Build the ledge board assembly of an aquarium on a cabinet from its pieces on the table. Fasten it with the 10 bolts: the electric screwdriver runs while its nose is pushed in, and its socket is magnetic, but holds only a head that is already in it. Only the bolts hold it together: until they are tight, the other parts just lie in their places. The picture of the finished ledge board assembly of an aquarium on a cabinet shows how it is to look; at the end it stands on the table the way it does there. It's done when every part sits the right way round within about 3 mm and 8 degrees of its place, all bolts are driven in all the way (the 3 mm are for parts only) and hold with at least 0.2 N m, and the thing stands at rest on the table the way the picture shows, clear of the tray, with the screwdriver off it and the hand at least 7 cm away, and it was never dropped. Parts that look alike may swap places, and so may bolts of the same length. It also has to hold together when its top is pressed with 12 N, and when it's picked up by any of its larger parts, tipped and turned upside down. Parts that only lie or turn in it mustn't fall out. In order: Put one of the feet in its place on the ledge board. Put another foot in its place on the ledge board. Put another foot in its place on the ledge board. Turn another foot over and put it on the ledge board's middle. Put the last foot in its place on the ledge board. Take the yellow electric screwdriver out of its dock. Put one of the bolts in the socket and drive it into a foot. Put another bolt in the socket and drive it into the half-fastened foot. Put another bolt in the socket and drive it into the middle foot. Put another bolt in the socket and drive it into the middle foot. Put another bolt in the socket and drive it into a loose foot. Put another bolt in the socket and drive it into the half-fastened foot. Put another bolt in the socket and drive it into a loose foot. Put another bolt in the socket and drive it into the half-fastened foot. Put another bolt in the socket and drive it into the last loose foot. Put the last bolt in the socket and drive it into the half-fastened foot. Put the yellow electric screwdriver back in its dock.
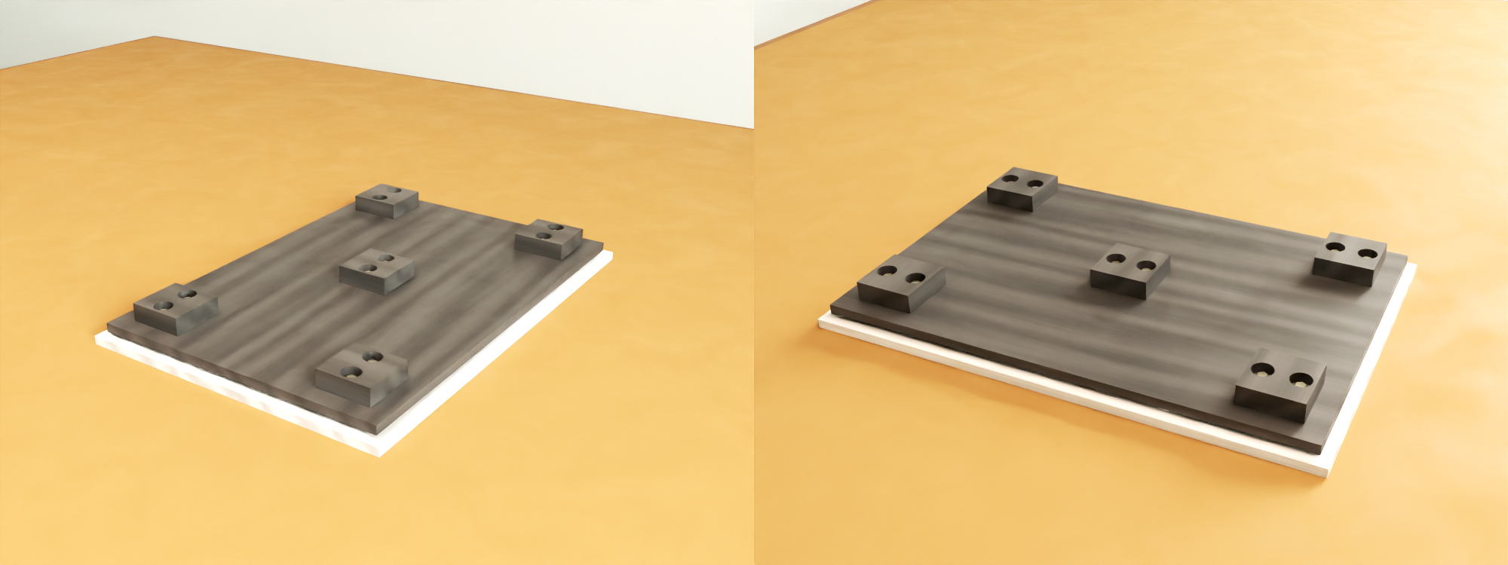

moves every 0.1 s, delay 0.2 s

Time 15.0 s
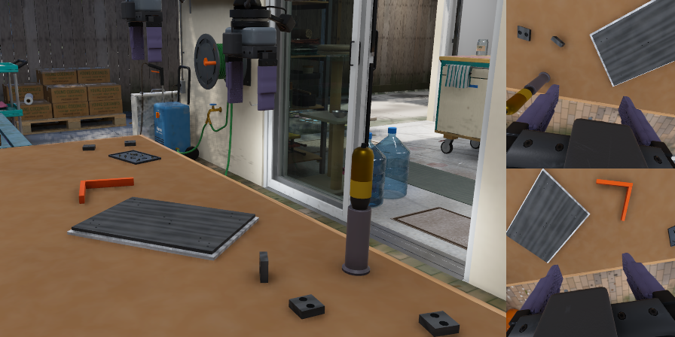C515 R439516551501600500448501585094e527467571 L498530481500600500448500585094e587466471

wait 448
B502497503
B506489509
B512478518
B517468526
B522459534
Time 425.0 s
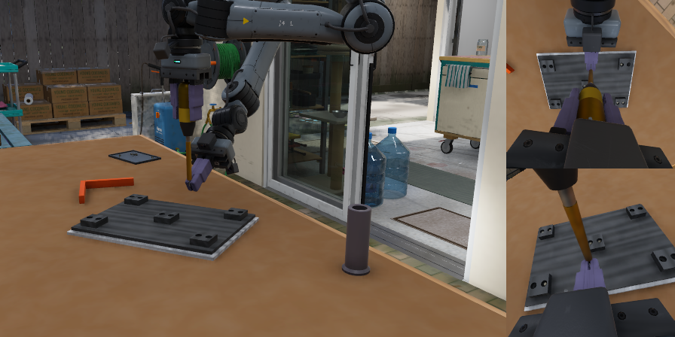C515 R466581522465553422409501541002e515492626 L465543521501600500583500444035e552495509

L502499499499502500500
L501499501499502500500
L500500502499502500500
L500500502499500500500
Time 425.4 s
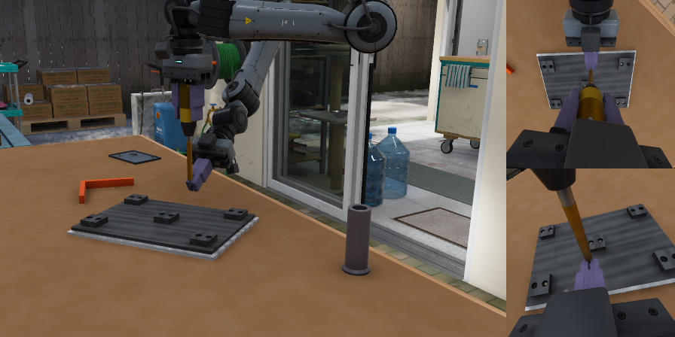C515 R466581522465553422409501541002e515492626 L465543521499600500582501442035e553495508

L499500500500498499500
L499500499500497499500
L499500499500496500500
L500501499500497500500
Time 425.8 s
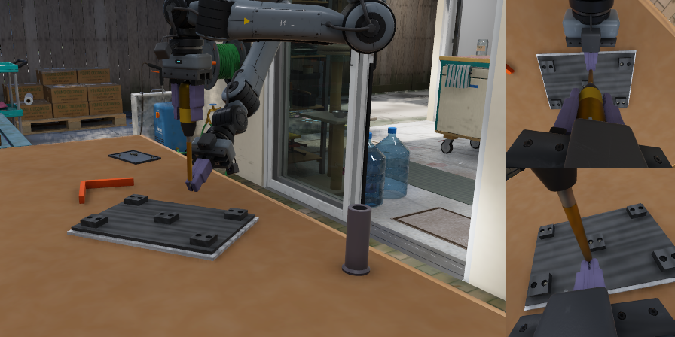C515 R466581522465553423409501541000e515492626 L465543522500600500583500445035e552495508

L501500499500498500500
hold
hold
hold
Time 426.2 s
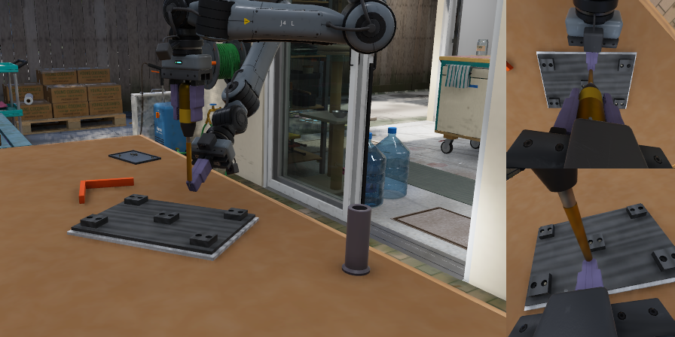C515 R466581522465553422409501541000e515492626 L465543521500600500585500447035e553495507

hold
hold
L500501500
L500500500
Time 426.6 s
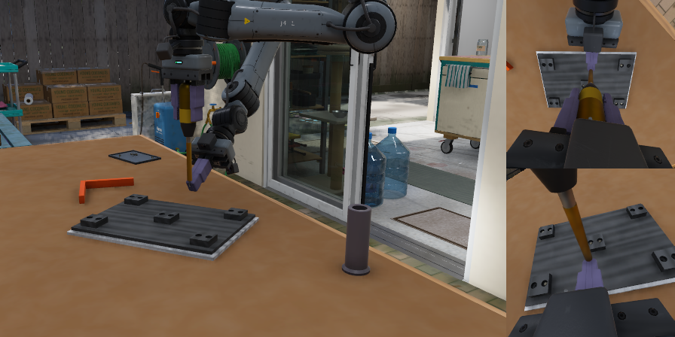C515 R466581522466553422409501541000e515492626 L465543521500600500585500447035e553495507

L500499500
hold
hold
hold
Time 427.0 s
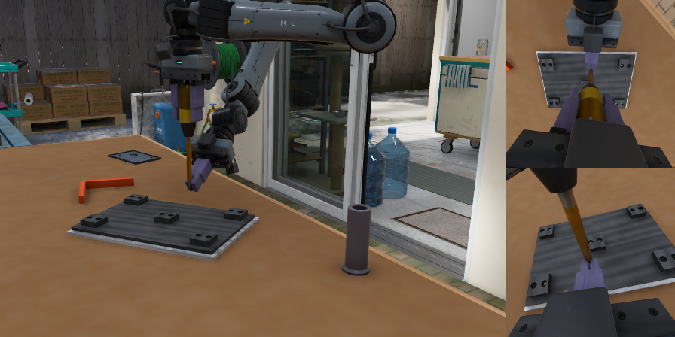C515 R466581522465553422409501541002e515492626 L465543521500600500585500447035e553495507

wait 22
R500500500500500500515
R500500500500500500512
hold
hold
hold
hold
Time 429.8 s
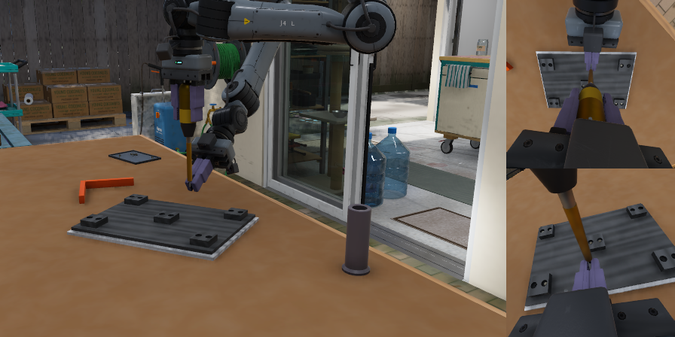C515 R466581522465553422409501541017e515492626 L465543521500600500585500447035e553495507

hold
R502499506501501499500
R505498514501502497495
R502498528503505492500 L500499494
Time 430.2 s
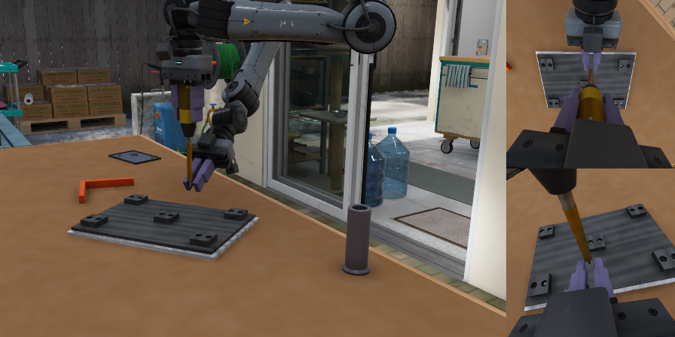C515 R466580524465554423409502542008e516491627 L465543521500600500585500447035e553495507

R496497540506510487500 L500499487
R485499545509514482500 L513503489
R477502545510516479500e513491507 L532507494
R473504545511518479500 L544509497
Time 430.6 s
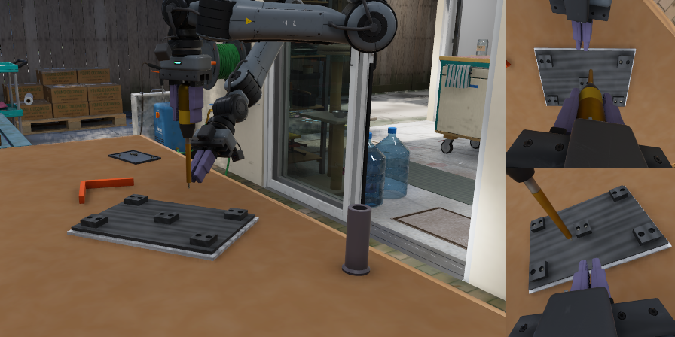C515 R463580542467569435420516558007e523486635 L469544517500600500585500447035e555494508

R475505545511518479500 L547509500
R474503545510519480500 L545508501
R474501545509520482500 L541506499
R474500544509521484500 L530507498
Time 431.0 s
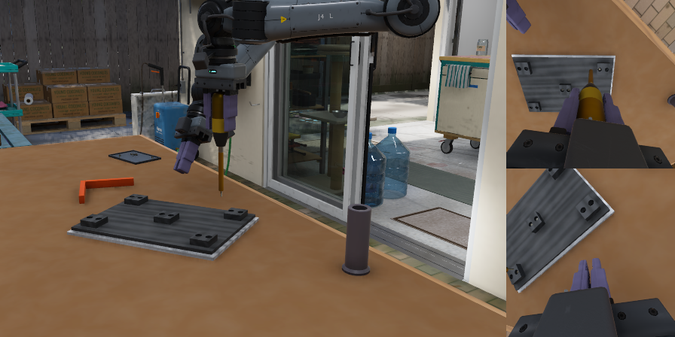C515 R452581562476586456447527580007e525485635 L489548517500600500585500447035e573486494

R473501545508521485500 L516509500
R471500545508521487500 L506507501
R473499546508522488500
R475499544507523489500
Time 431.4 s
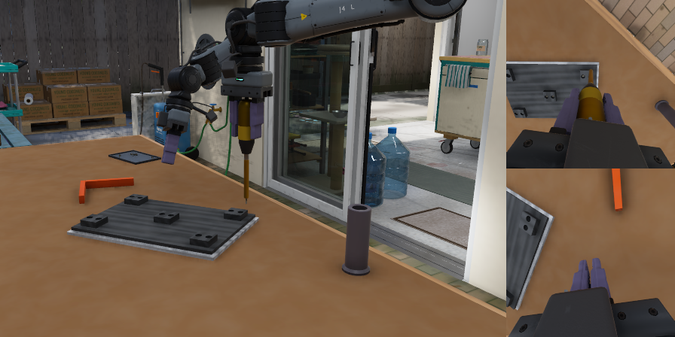C515 R440581583485595473482524595007e523487631 L496552516500600500585500447035e576481482

R476500543506522491500
R475500543505522492500
R475501544504523492500
R474501544503523493500
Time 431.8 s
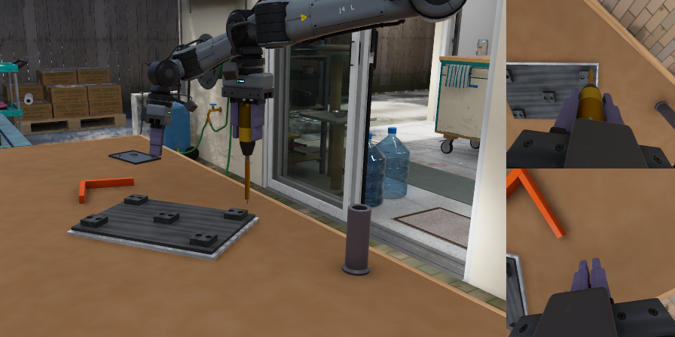C515 R429581603492599485520516597007e517492622 L496552516500600500585500447035e576481482

R472499543502523495500
R473498543501523496500
R475498544500523497500
R474498544500523497500
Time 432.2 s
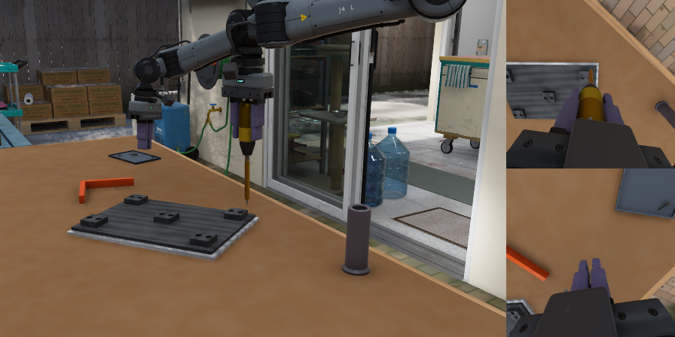C515 R419581620495599489550512586007e505496613 L496552516500600500585500447035e576481482

R473499543499523497500
R472499543498523498500
R473499543497523498500
R473499543495523498500
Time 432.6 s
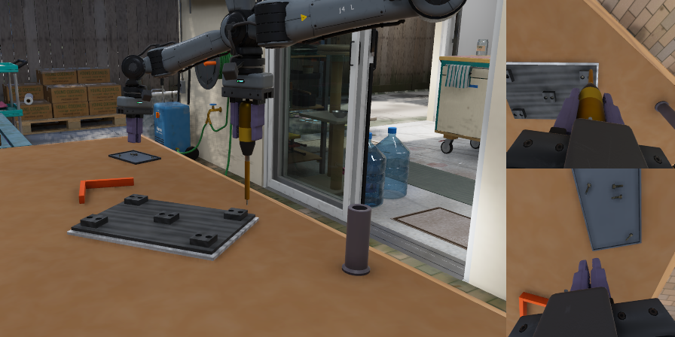C515 R407581642495599487580511559007e488499610 L496552516500600500585500447035e576481482

R473500543494523498500
R477509536494523498500
R482521528495523498500
R490525516496517499500
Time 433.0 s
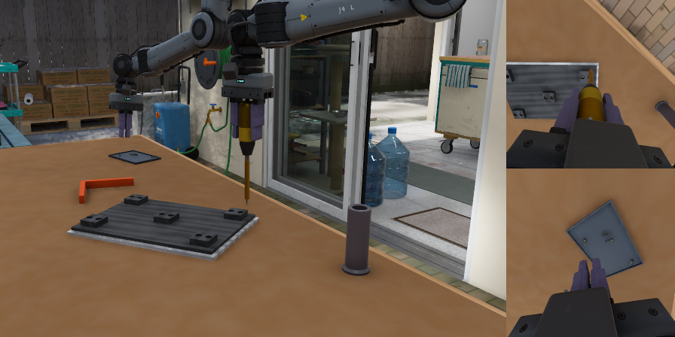C515 R396584659492598480596513525007e468498617 L496552517500600500585500447035e576481482

R497522506497510500500
R500514500499505500500
R501505499
R500501500
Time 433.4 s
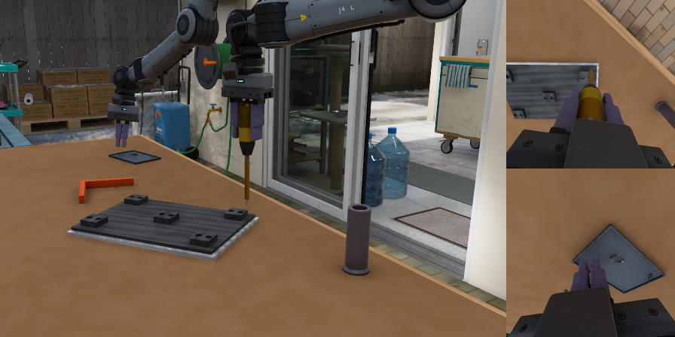C515 R394591662490597477599513511007e461497623 L496552516500600500585500447035e576481482

hold
hold
hold
hold
hold
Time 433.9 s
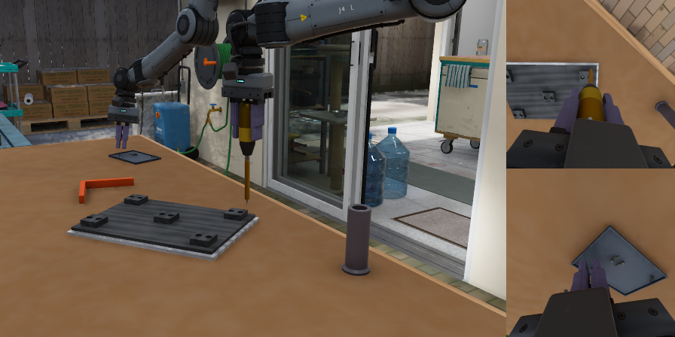C515 R394592662490597478599513511007e461497623 L496552516500600500585500447035e576481482

hold
hold
hold
hold
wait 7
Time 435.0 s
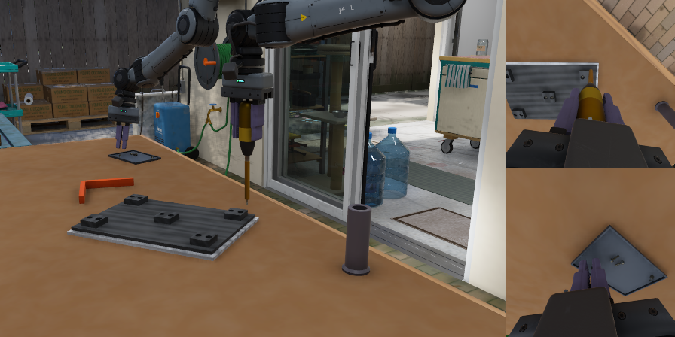C515 R394592662490597478599513511007e461497623 L496552516500600500585500447035e576481482

hold
hold
hold
hold
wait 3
